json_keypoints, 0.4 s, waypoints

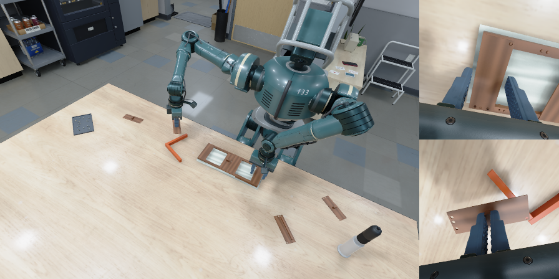R 290 -435 843, 0 0 -100, 77 64 0, 7. L 306 33 788, 0 0 -100, 2 -100 0, 48. Base. Camera 978 73 1612, -64 -29 -71, -49 87 9
{"right": {"points": [289.6, -434.7, 963.4, 279.6, -443.7, 843.4, 300.0, -426.6, 843.4]}, "left": {"points": [305.9, 33.4, 908.2, 306.5, -0.6, 788.2, 304.9, 67.1, 788.1]}, "base": [0.0, 0.0, 0.000]}

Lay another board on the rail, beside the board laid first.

{"right": {"points": [290.0, -428.6, 965.5, 282.2, -435.5, 845.5, 298.0, -422.6, 845.5]}, "left": {"points": [305.6, 34.5, 916.3, 306.2, 0.4, 796.3, 304.6, 68.1, 796.2]}, "base": [0.0, -0.1, 0.000]}
